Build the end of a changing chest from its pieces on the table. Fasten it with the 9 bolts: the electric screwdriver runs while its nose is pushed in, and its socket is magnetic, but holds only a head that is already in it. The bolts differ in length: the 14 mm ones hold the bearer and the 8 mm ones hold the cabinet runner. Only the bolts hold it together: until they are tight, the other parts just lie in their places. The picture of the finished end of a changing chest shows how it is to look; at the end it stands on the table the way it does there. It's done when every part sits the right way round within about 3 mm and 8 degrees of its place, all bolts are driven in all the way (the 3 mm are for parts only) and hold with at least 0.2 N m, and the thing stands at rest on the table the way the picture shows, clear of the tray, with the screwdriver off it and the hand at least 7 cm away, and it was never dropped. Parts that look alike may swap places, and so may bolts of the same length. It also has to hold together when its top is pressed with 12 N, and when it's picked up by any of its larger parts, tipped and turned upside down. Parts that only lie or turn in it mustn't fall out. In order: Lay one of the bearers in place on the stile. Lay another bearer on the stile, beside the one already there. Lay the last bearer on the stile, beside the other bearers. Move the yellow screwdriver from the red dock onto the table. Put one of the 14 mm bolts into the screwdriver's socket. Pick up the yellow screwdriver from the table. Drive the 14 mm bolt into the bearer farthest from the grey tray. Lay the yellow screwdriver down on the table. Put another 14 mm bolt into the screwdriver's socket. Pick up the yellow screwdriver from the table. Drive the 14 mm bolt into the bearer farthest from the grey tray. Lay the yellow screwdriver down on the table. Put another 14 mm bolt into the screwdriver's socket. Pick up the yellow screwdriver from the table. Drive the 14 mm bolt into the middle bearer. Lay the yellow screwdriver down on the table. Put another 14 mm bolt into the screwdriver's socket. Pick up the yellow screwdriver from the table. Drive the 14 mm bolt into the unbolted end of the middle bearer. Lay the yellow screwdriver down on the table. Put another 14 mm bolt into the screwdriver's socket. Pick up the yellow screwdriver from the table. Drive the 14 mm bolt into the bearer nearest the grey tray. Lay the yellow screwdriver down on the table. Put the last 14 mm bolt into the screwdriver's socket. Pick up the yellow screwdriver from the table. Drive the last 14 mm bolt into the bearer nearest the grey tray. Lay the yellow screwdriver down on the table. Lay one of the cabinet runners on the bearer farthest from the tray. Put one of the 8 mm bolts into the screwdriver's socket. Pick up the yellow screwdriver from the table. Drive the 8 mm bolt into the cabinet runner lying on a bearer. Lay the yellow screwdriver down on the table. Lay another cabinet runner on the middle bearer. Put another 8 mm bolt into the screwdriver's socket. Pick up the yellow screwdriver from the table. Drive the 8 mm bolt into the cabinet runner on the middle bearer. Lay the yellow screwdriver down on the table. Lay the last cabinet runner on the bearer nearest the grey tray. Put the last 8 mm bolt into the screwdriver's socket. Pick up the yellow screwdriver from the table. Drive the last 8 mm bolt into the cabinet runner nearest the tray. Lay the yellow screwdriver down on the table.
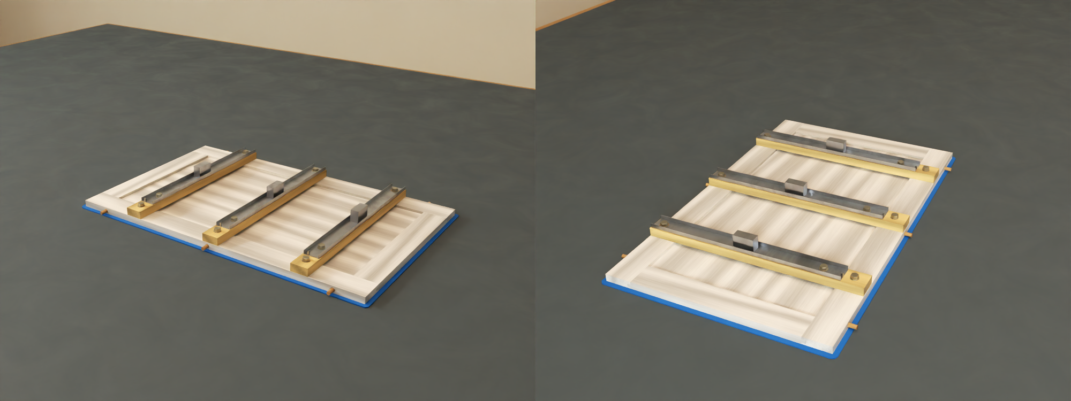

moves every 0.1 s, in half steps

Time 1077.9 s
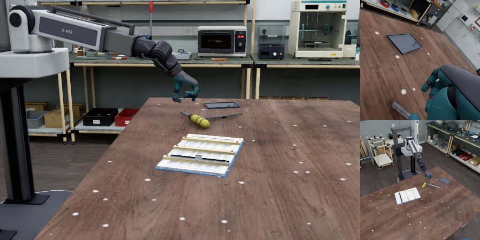C515 R504583632500600500591500541031t517516611i516583613m506541596r490533585l482533573e458528624

Rt499475511i504520506m498560527r498559538l489549533
Ri504512501m499549512r499559520l490563517
Rt501491501i503506499m500526502r499540504l494546503
Rt501496500m500512499r500519497l500521495
Rt498498500r500510498l501508497
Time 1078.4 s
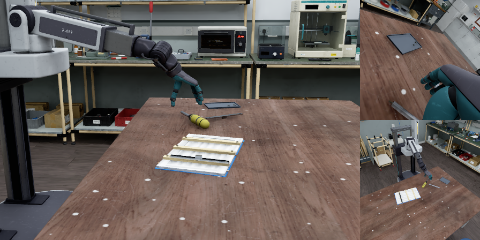C515 R504583632500600500591500541093t517491622i521603619m504602623r488598621l471595602e458528624

Rt498499500r500507498l501507497
R502500496t498504500i500497501m500496500r500500499l501500500
R505500489t499508500i500494502m500491500r500494499l500495503
R511500479t500511500i500491503m500489500r500490500l500492504
R516500463t500511500i500490503m500489500r500489500l500493503
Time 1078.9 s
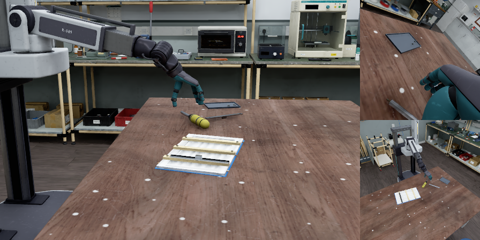C515 R505583630500600500591500541085t515497622i521598621m504597623r488598620l472594602e459528623

R521500455t500511500i500490502m500489500r500489500l500493503
R523500451t500511500i500489502m500489500r500489500l500497501
R524500449t500501500i500499500m500501500r500496500l500497501
R524500449t500505500i500497501m500500499r500496500l500497501
R523500451t500509499i499496500m500499499l500496501
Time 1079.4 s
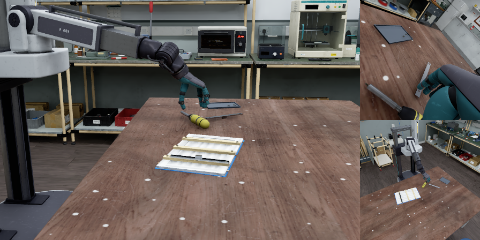C515 R511583617500600500591500541066t515508622i521588623m504589623r488586620l472588605e465528611

R521500455t500511499
R517502462t500509499i500494500m500496500
R512500472498500499500t500506499i500495500m500496500
R507500486t500505499i500496500m500496500
Rt500504500i500496500m500496500
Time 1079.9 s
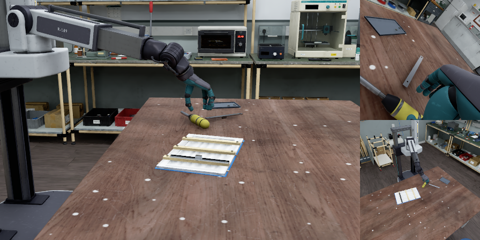C515 R515583608500600500591500542045t515521621i521579623m504582622r488584620l472585605e469528604

Rt500491501i500504499m500501500l501498501
R501500498
Ri500505500l501499500
Rl500502500
R502500501
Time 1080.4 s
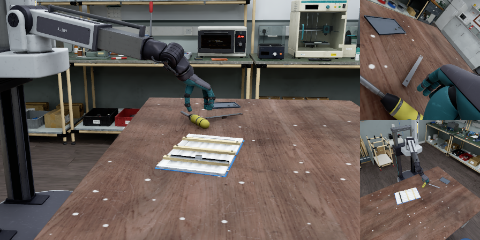C515 R515583608500600500591500541056t515513622i521583623m504583622r488584620l473583606e469528604

hold
hold
hold
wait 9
R501506498
R501514498
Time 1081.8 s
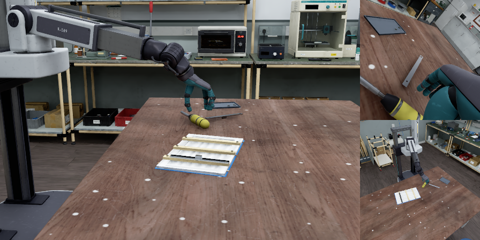C515 R515583608500600500591500541056t515512622i521583623m504583622r488584620l472585606e469528604

R499526497
R499536497501500498500
R499538497
R499534497
R501526498
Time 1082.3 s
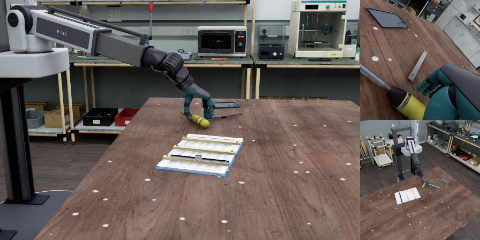C515 R515592607501600500591499541056t515512622i521583623m504583622r488584620l472585606e469536603

R500518500
R500510500
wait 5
Rt500501500m500499500l500499500
Rt500504500i500497500m500496500r499496500l500496501
hold
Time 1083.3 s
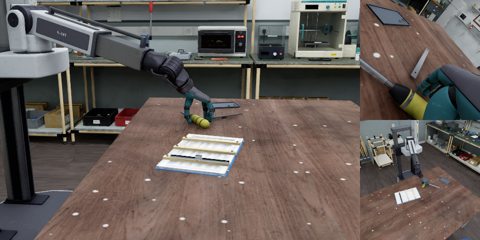C515 R515594607501600500591499541054t515513622i521583623m504582622r488583620l472584606e469538603

Rt500504500i500497500m500496500r500496500l500499500
Ri500497500m500496500r500495500l500497501
Ri500497500m500496500r500495500
Rt500501500i500497500m500496500r500494500l500499500
Rt500502500i500496500m500496500r500494500l500497500
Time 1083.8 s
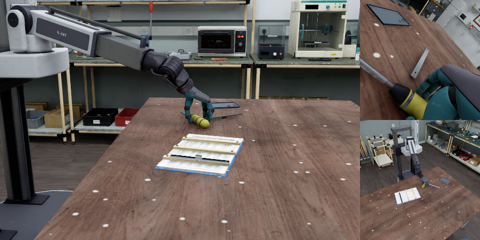C515 R515594607501600500591499541045t515517622i521578623m504576622r487576620l472580607e469538603

Rt500502500i500495500m500496501r500494500l500495501
Rt499503500i500494500m500496501r500494500l500496501
Rt499504500i500493500m500496500r500494500l500497501
Rt500504500i500493500m500494500r500494500l500495500
Rt500505500i500493500m500494500r500494500
